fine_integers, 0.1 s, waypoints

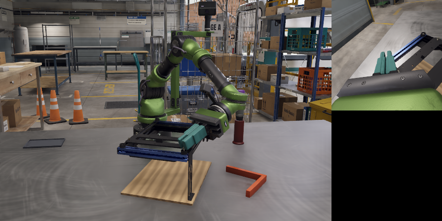R 436 -400 169, -21 -90 -39, -97 23 0, 6. Camera 859 -1052 431, -58 78 -22, 80 60 0
43559,-40041,16924,12901,-16253,8606,595

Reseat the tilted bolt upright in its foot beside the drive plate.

43559,-40041,17724,12907,-16288,8532,31
